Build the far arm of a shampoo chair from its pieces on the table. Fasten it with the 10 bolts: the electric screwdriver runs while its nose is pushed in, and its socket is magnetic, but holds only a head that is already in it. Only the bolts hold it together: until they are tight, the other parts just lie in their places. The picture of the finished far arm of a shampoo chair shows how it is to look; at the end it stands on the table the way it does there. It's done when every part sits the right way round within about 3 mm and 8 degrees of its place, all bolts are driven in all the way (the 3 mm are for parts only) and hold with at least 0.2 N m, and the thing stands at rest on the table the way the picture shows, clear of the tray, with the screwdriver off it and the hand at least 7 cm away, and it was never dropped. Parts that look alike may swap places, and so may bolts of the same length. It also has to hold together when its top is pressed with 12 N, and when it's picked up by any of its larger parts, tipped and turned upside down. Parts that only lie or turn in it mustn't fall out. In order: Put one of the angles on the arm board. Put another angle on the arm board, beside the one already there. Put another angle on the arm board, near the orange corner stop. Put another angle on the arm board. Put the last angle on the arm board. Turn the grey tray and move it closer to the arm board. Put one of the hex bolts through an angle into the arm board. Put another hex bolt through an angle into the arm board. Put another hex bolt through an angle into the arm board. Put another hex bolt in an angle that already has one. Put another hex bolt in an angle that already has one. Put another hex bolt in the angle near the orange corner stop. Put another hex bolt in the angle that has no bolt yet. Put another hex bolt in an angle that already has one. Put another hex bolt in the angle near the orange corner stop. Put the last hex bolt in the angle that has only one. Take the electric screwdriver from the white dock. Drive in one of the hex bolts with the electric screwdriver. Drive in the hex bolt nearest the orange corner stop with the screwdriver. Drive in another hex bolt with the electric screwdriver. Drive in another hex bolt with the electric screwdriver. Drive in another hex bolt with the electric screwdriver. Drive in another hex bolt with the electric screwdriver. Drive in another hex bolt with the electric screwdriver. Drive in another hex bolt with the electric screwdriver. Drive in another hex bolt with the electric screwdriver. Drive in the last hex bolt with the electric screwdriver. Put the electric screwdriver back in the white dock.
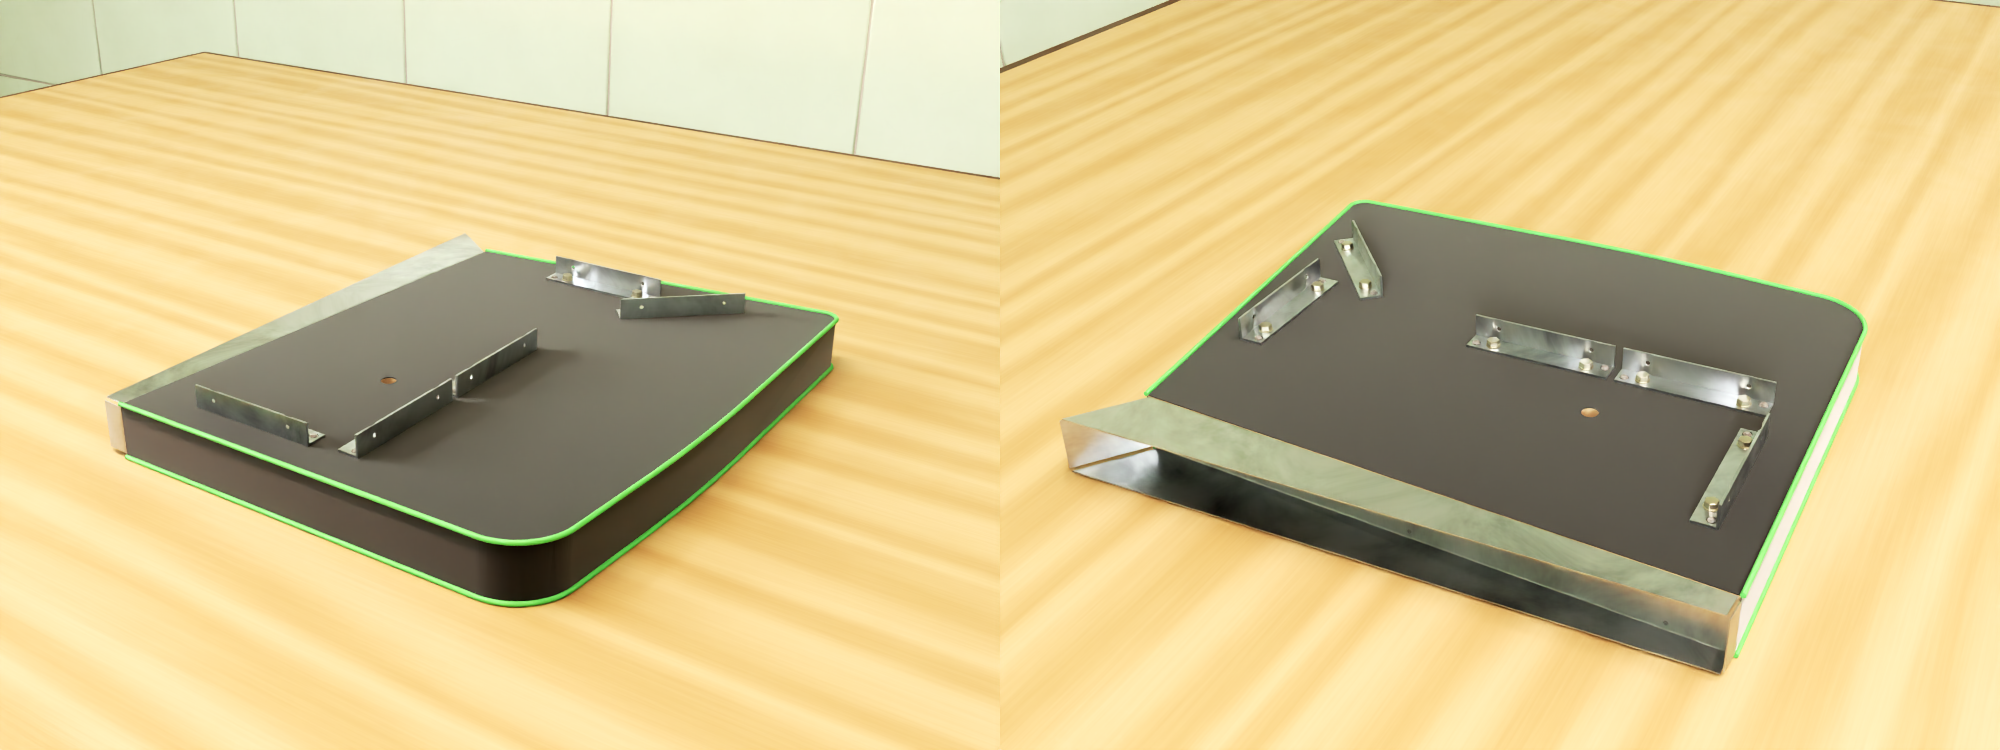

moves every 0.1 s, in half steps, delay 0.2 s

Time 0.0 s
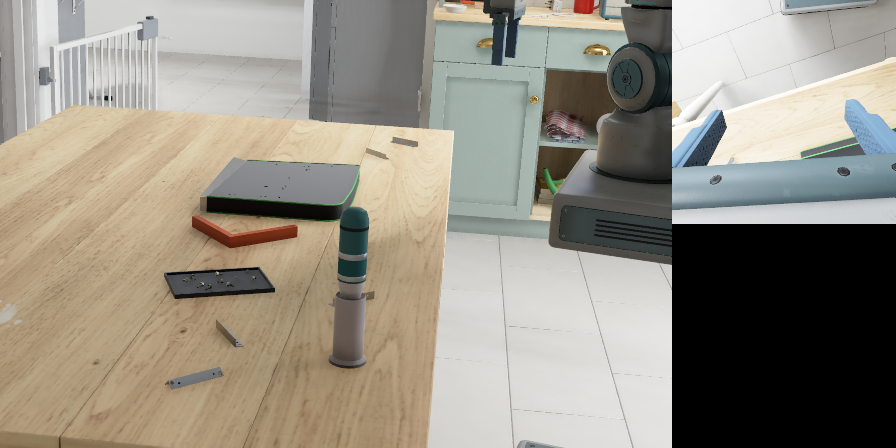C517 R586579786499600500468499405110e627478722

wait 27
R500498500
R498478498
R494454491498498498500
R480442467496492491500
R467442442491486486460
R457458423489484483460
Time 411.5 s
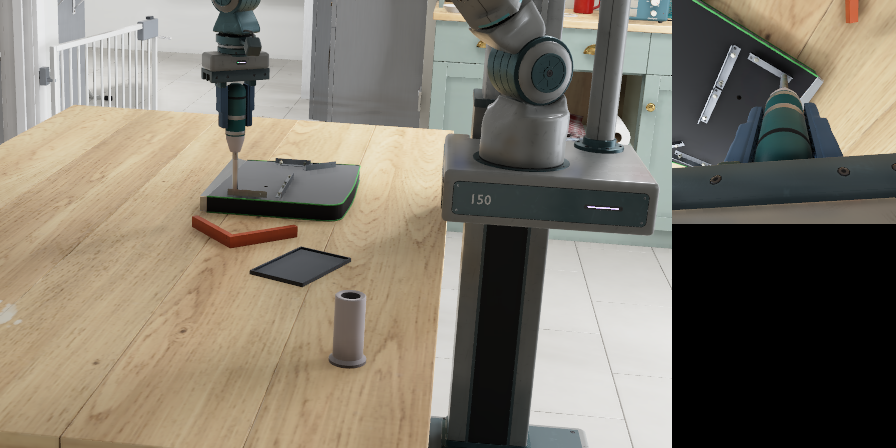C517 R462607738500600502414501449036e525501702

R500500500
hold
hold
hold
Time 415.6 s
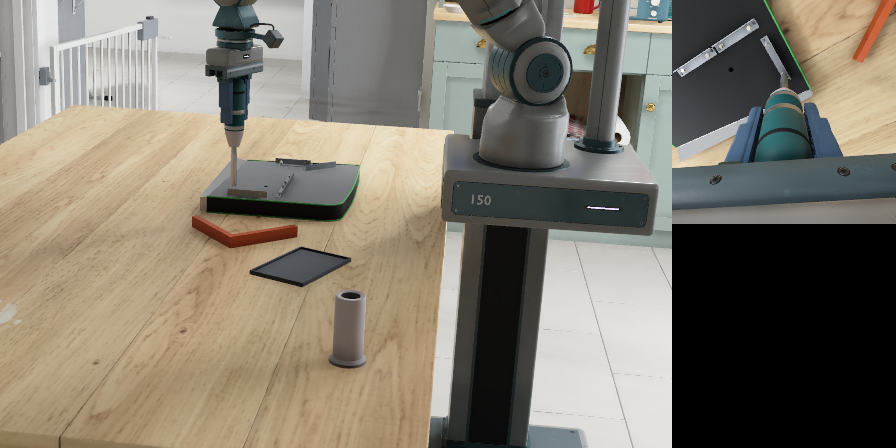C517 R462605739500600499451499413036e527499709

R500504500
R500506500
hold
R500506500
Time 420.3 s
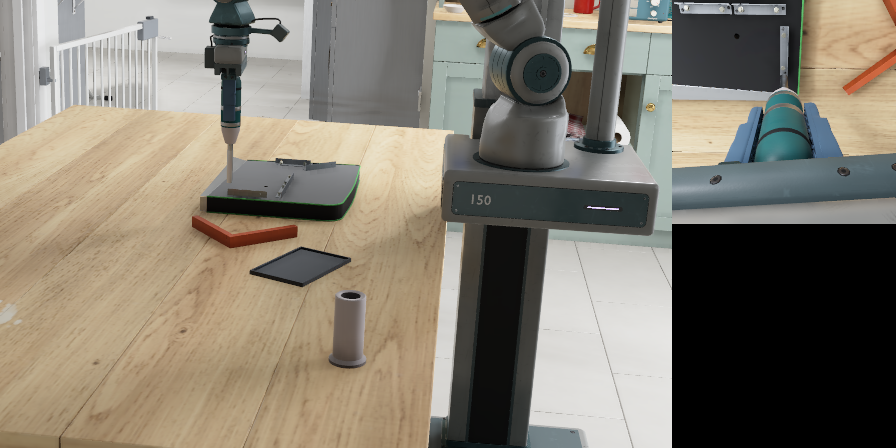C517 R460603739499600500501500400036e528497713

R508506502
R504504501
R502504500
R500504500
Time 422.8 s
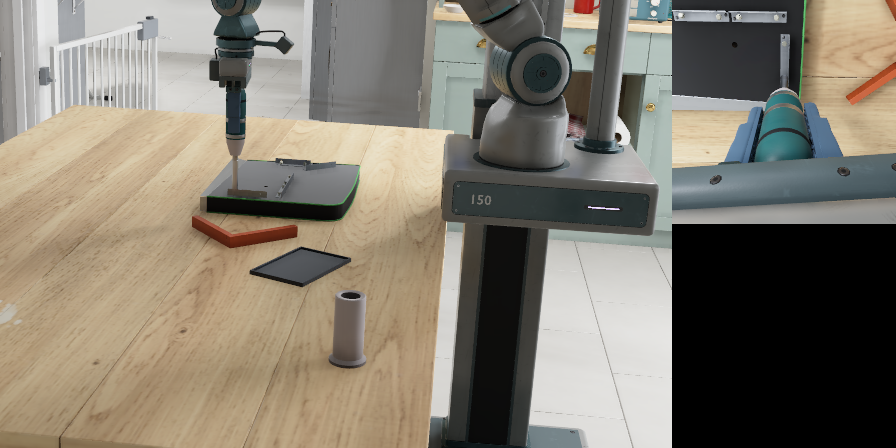C517 R462608739500600500501500400036e526498713

hold
hold
hold
hold
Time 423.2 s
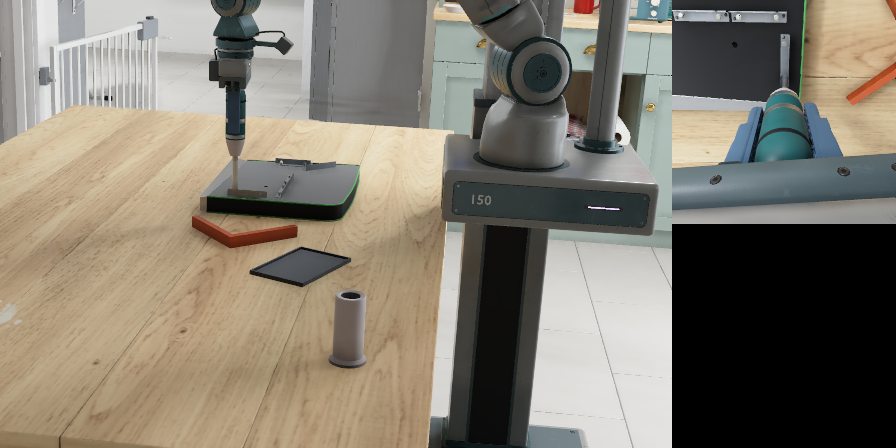C517 R462609739500600500501500400036e526499713

hold
R502508500
hold
hold
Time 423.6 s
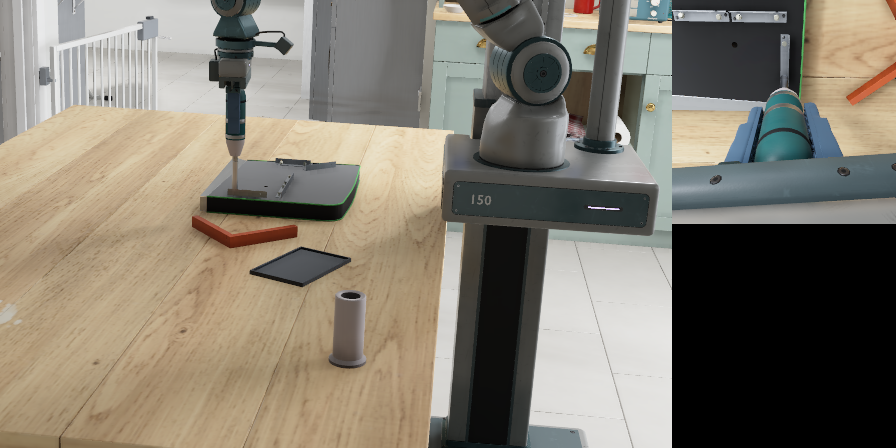C517 R462609739500600500501500400036e526499713

hold
hold
hold
hold
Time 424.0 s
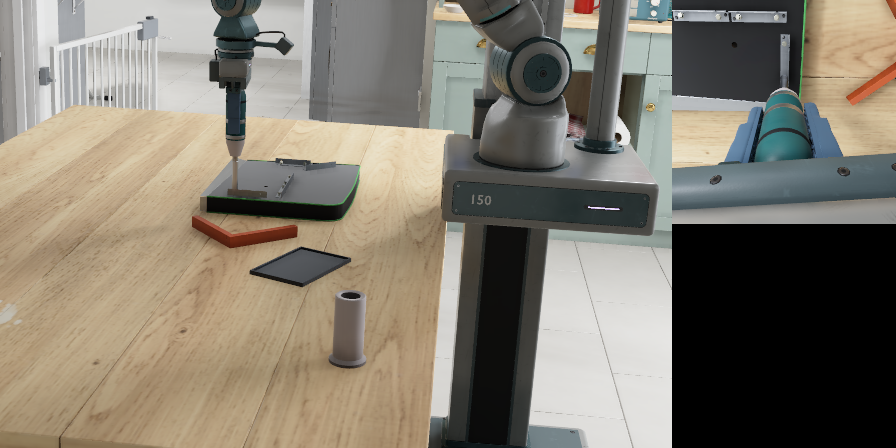C517 R462609739500600500501500400036e526499713

hold
hold
hold
hold
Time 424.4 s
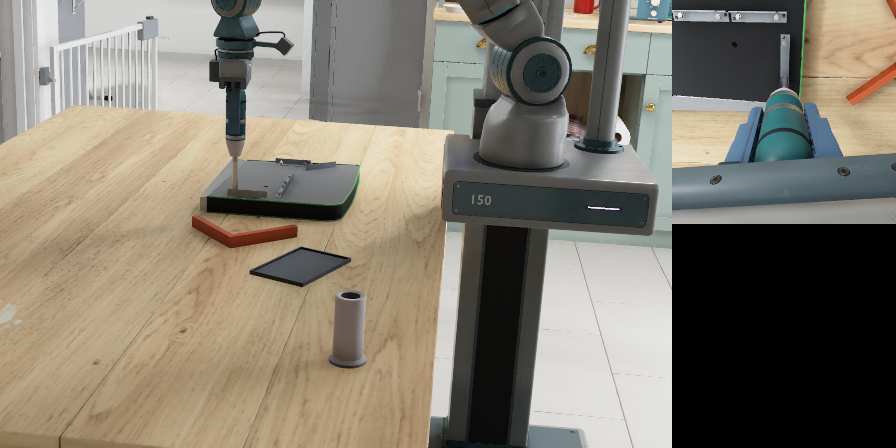C517 R462609739500600500501500400036e526499713

hold
hold
hold
hold
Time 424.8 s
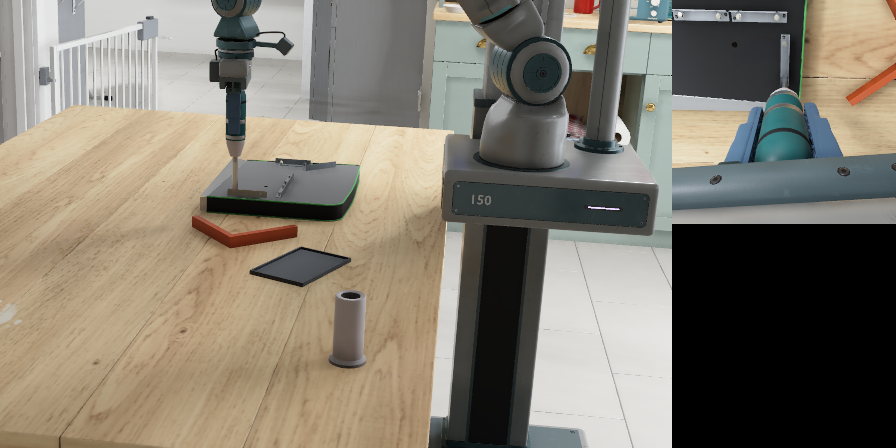C517 R462609739500600500502500400036e526499713

hold
hold
hold
hold
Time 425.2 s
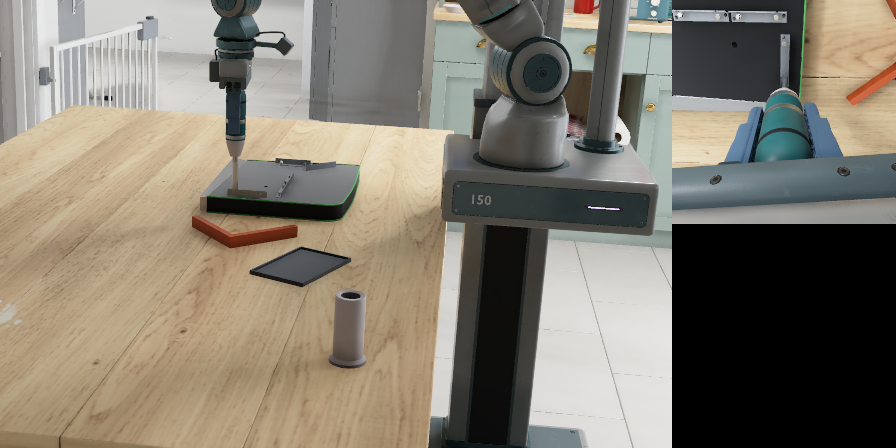C517 R462609739500600500501500400036e526499713

hold
hold
hold
hold
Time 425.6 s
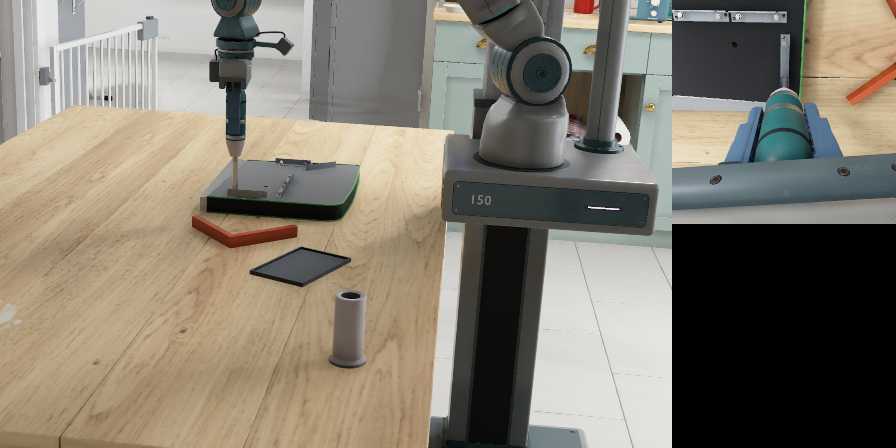C517 R462609739500600500501500400036e526499713

hold
hold
hold
hold
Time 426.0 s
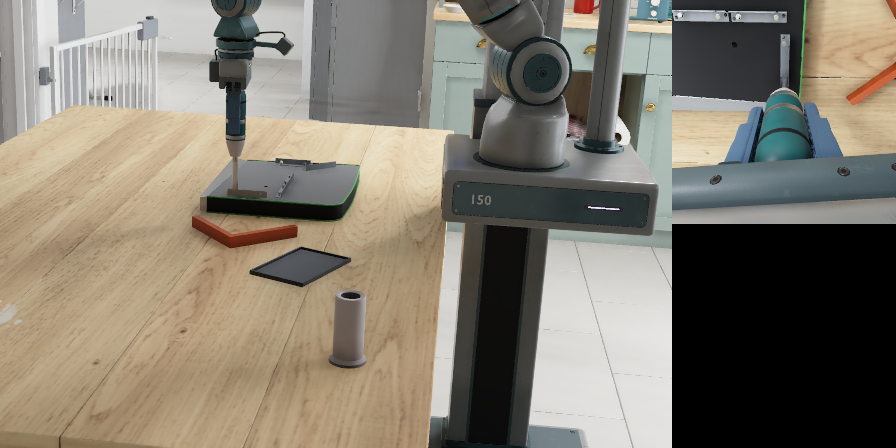C517 R462609739500600500501500400036e526499713

hold
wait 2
R500502500
R500494500
R502484500
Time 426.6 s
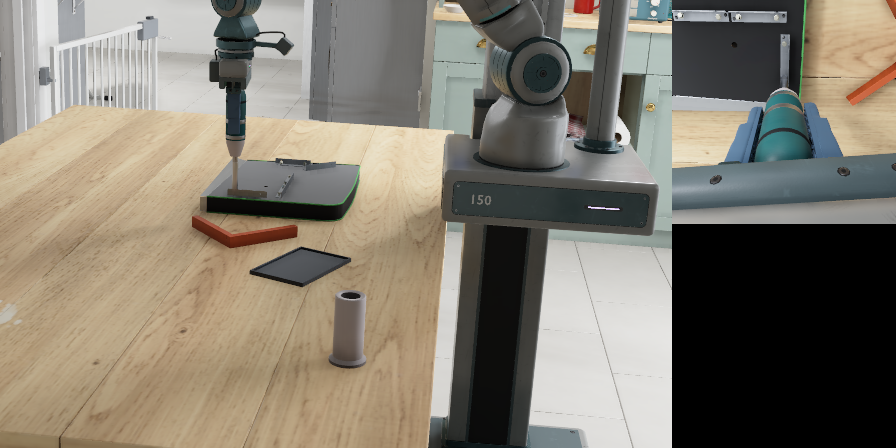C517 R462609739500600500501500400036e526499713

R502476500
R503464507
R506462520
R511462545
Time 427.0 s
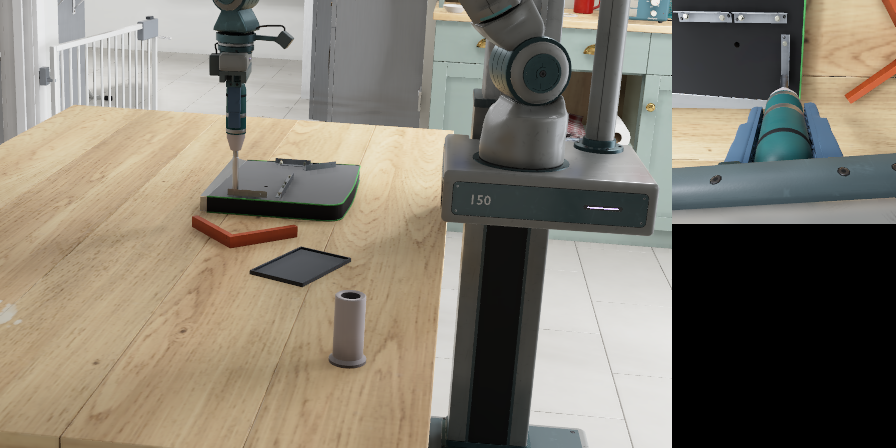C517 R462605739500600500501500400036e528498713

R519468576
R525476595
R528484602
R528490602
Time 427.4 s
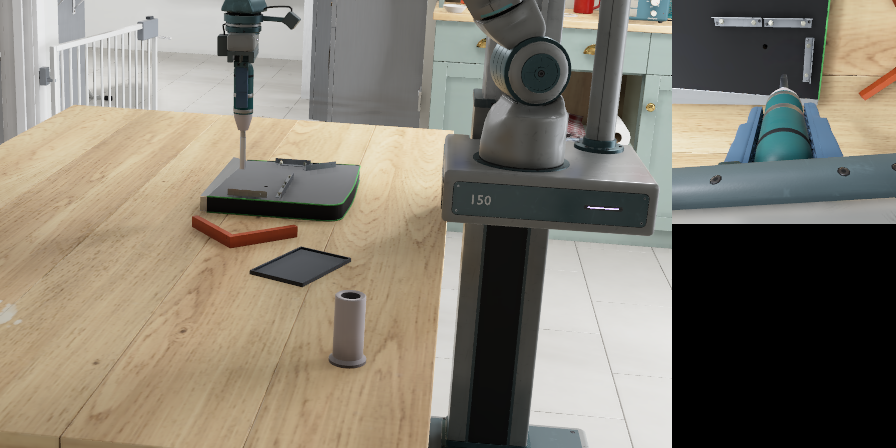C517 R465599748500600500501500400036e531495717

R528496602
R528500602
R528504602500500502500
R528512600
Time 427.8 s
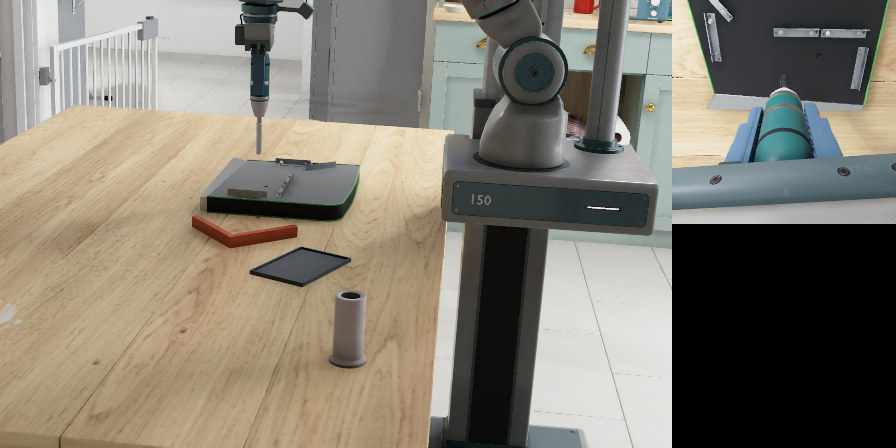C517 R470597771500600499501499400036e531495727

R526524598
R520530578
R511526543
R503516513502500500500
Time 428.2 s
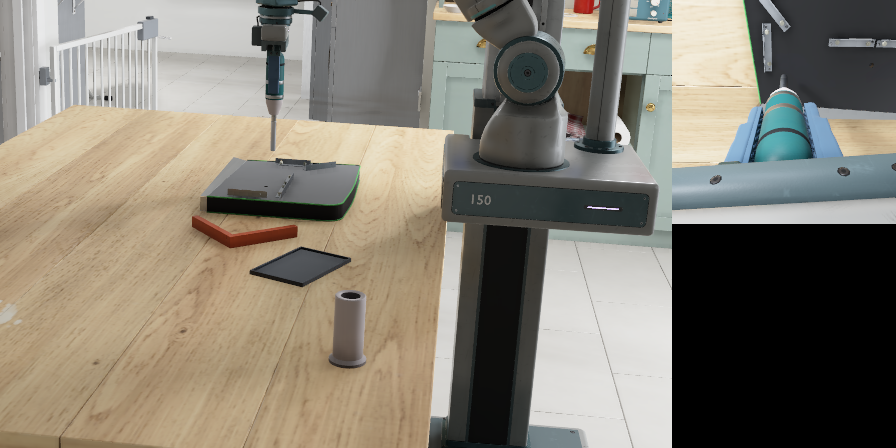C517 R477601795500600499501499400036e528499738

R500504500
hold
hold
hold
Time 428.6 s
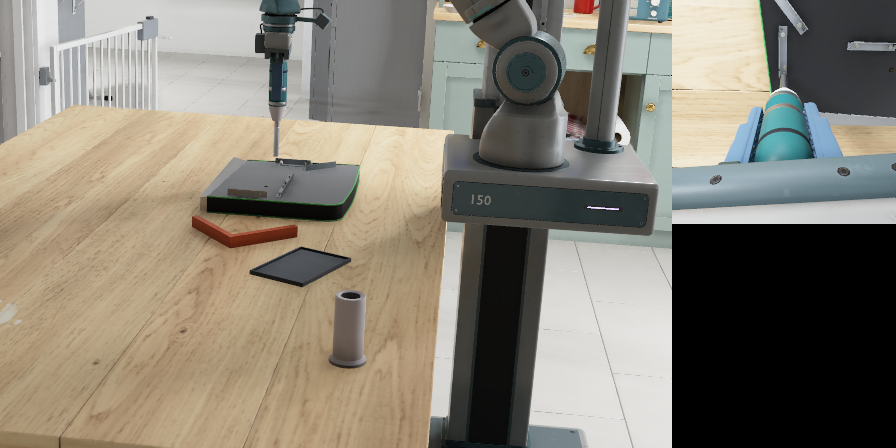C517 R478604798500600500501500400036e526501741

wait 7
R504498499
R513502497
R517504497
R511504498
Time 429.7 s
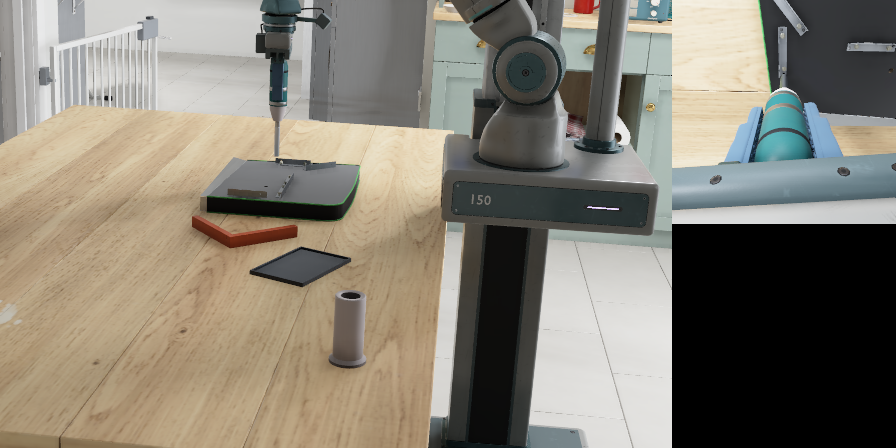C517 R478604798500600500501500400036e526501741

R507504497
R502504498
R500504498
R500504500
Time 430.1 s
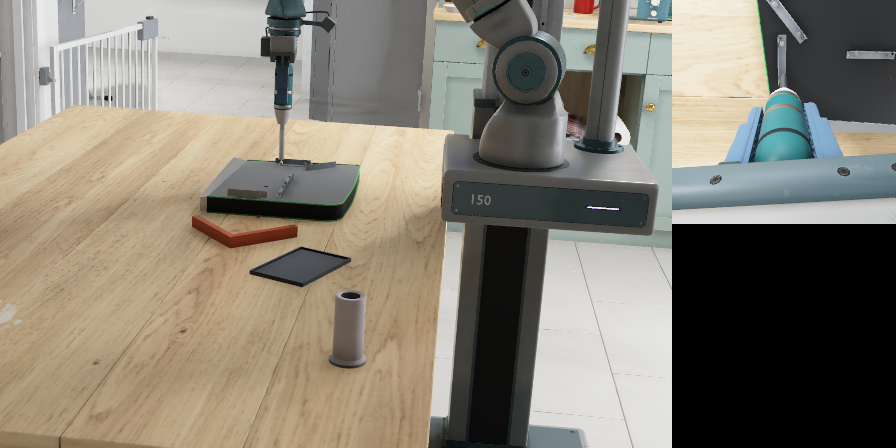C517 R480606797500600500501500400036e527500741

hold
R500500500
R500500500
hold
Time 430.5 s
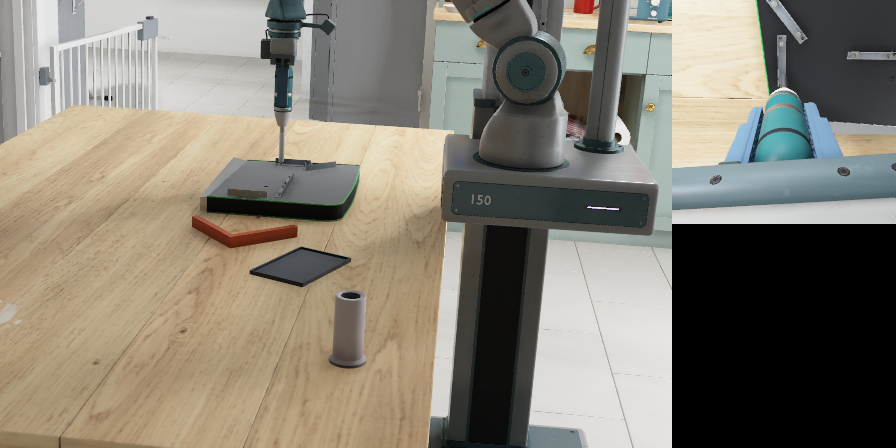C517 R480607797500600500501500400036e527501741

hold
hold
hold
R502498500500502500500
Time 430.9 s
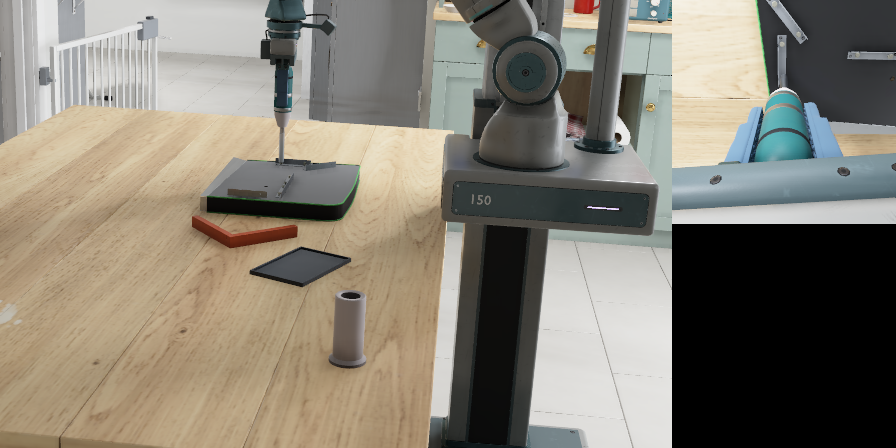C517 R480607797500600500501500400036e527501741

R502498498500514500500
R500498498500528500500
R500498498500536500500
R500498498500538500500
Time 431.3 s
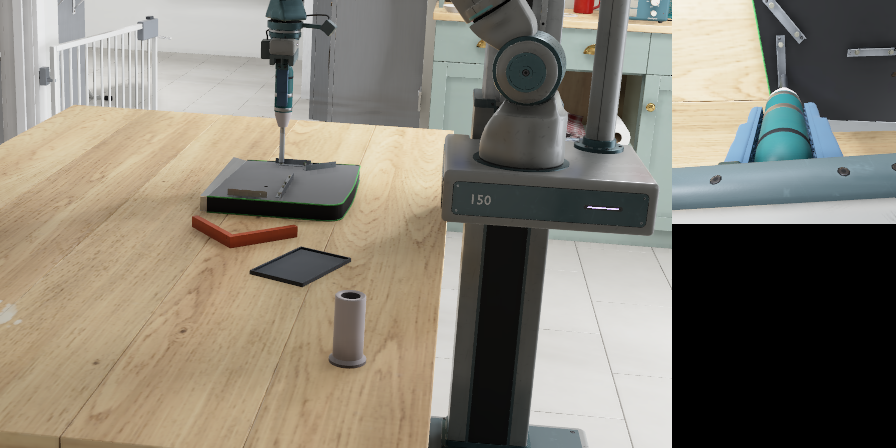C517 R481607797499600500494500400036e527501741

R500498500498538500500
R500498500498538500500
R500500502498538500500
R499498504500538500500
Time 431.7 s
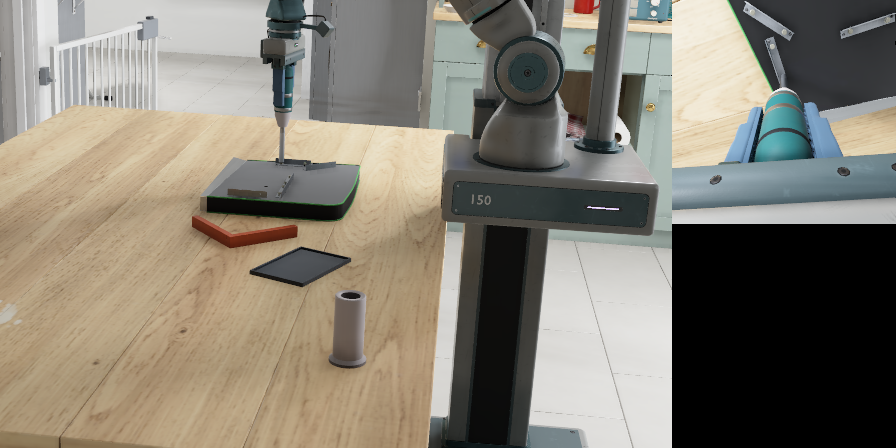C517 R480607797499600500466500406036e525501739

R499498504500538500500
R499500504500538498500
R500500502500538500500
R500500502502538500500
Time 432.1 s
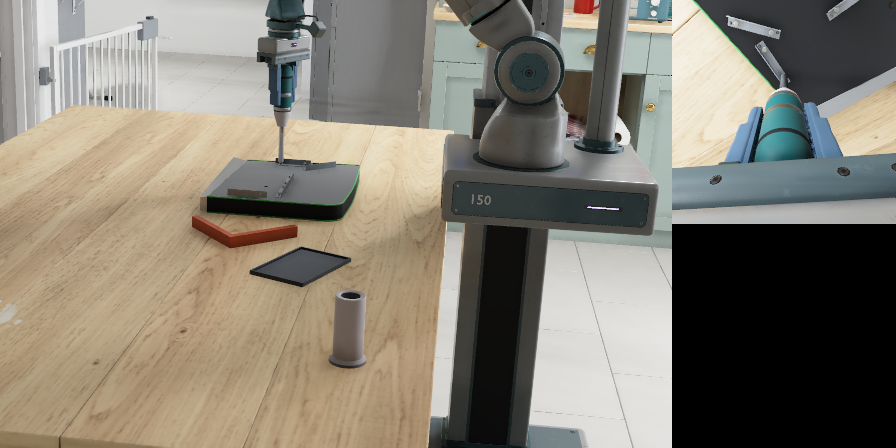C517 R480607797499600500441499419036e523503738

R502500500502538500500
R502500500502538500500
R502500500502538500500
R500500500502538500500
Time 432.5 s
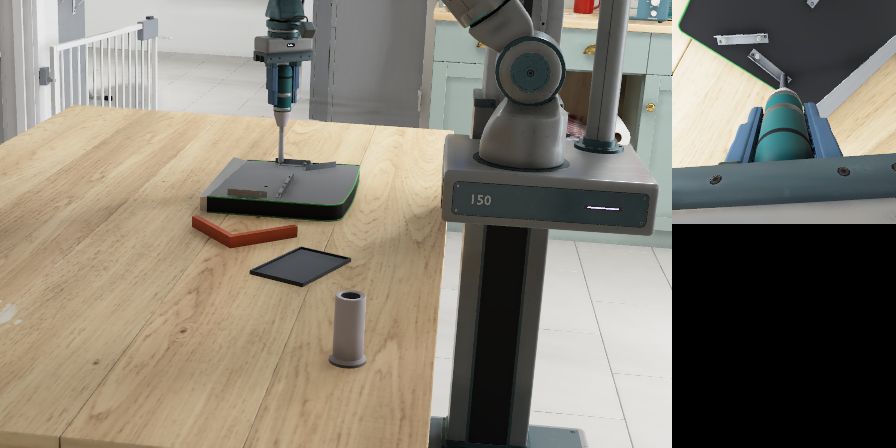C517 R480607797499600500423499437036e521504736

R500500500500536498500
R500498502500536498500
R500498502502524500500
R500498500502508500500
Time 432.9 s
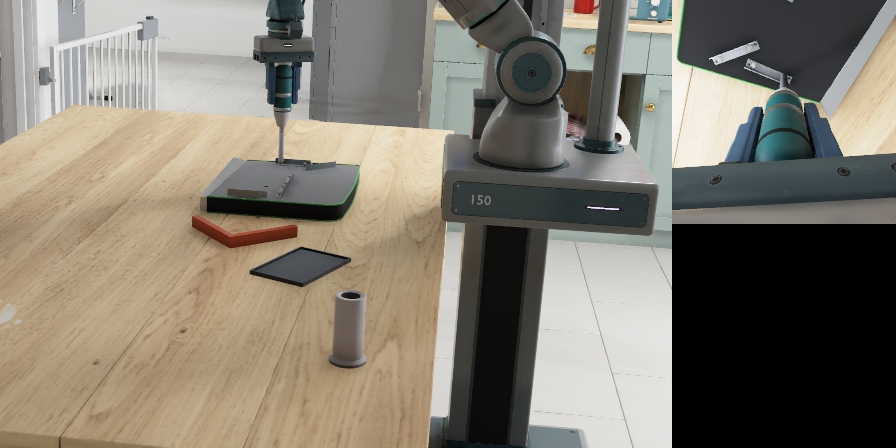C517 R479607797500600500407500464036e520505734

hold
hold
Re508494510
hold
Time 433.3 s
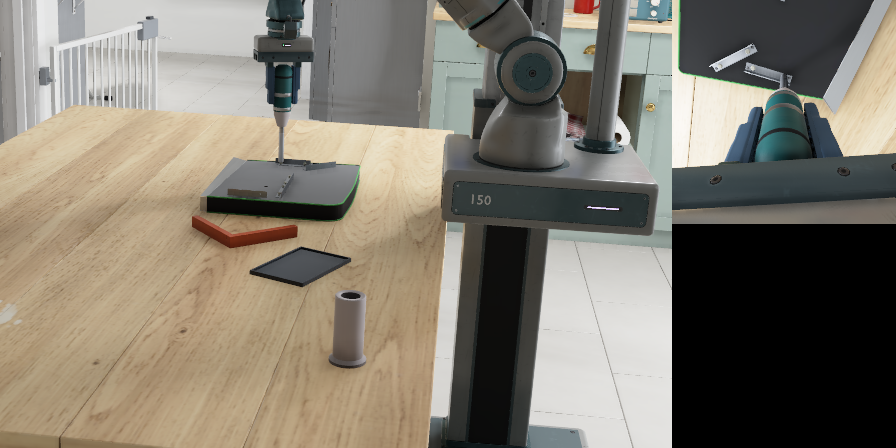C517 R479607797500600500404500471036e519506733

hold
R500500500
hold
hold
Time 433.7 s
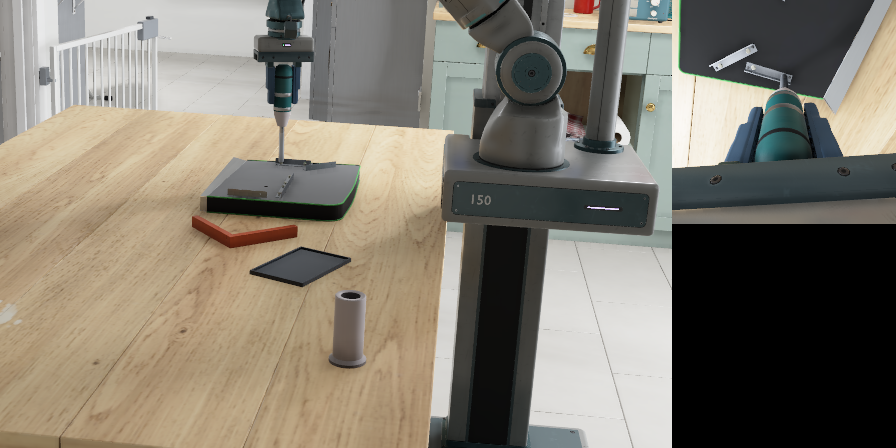C517 R479607797500600500404500471036e520505734

hold
hold
hold
hold
R500498500
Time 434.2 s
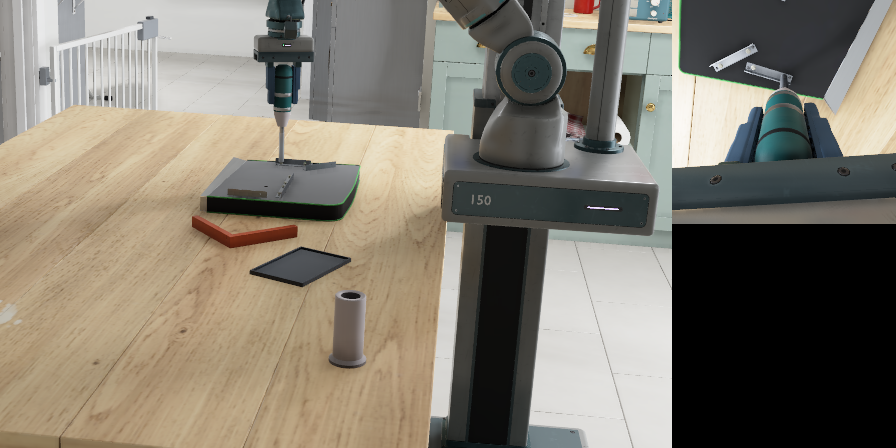C517 R479607797500600500404500471036e520505734

R500486500
R500472500
R500470500500492500500
R500480502500484500500
R497486504500474500500
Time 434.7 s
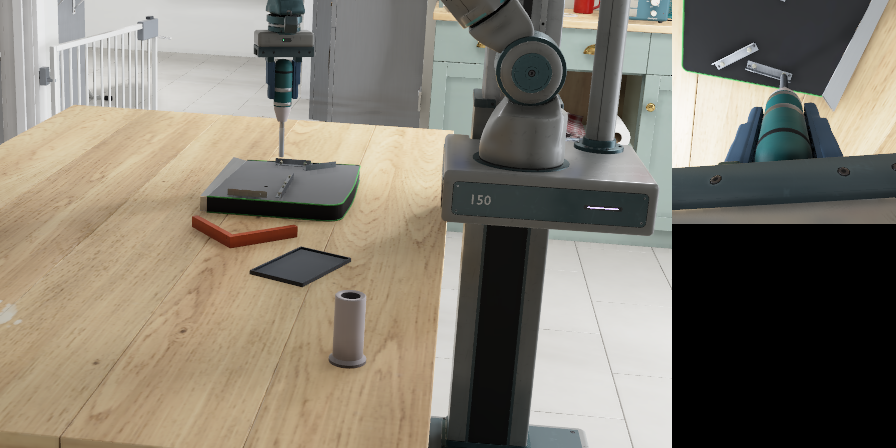C517 R479604797500600501404500471036e521504734

R495490503500466500500
R497492505500464500500
R497496505500464500500
R495502503500462500500
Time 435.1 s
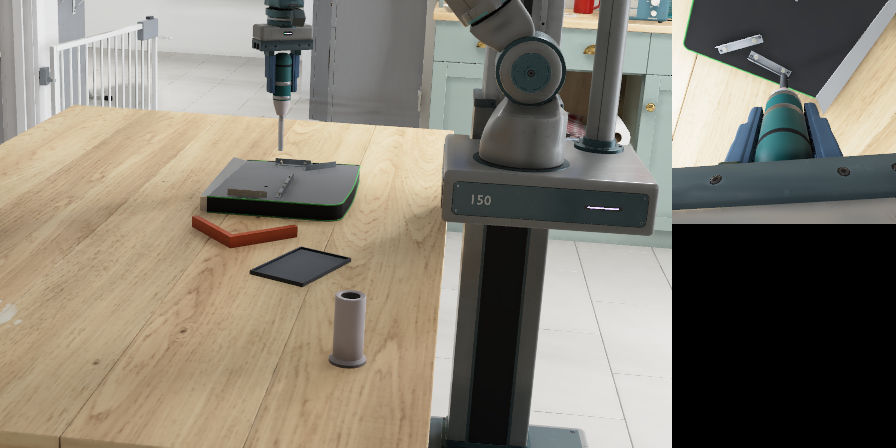C517 R479601798500600501413500451036e523503735

R495506503500464500500
R497506504500474500500
R500504502500486502500
hold
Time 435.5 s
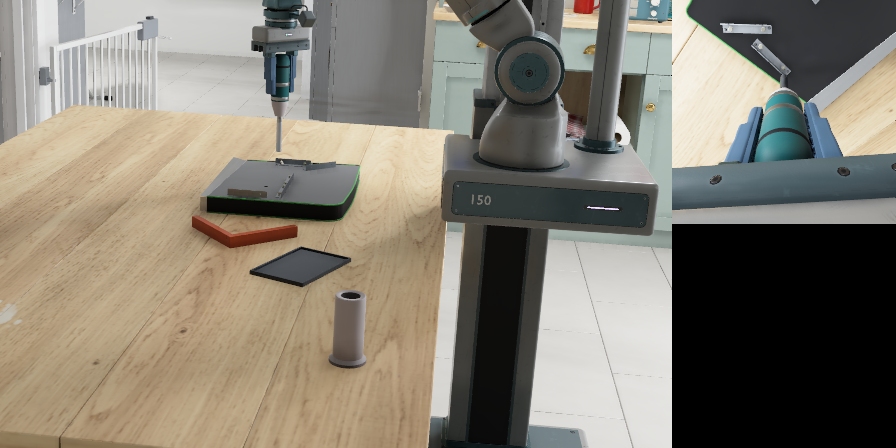C517 R478602799500600500427500431036e523503737

hold
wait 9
R502500498
R506506493500500498500
R509512488498500498500
